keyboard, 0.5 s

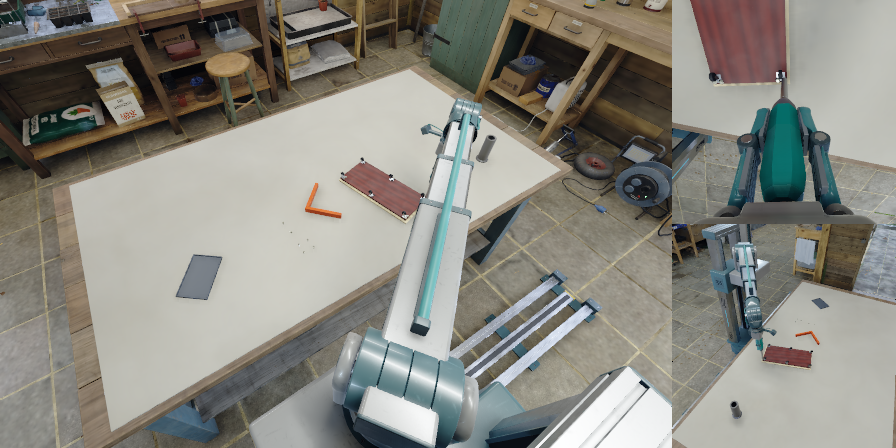R 338 754 793, -7 100 3, 67 2 74, 28. Base. Camera 902, 0 79 61, 100 0 0

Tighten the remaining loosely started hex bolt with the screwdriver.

> d24 f3 w2 k1 q1 j11 x28
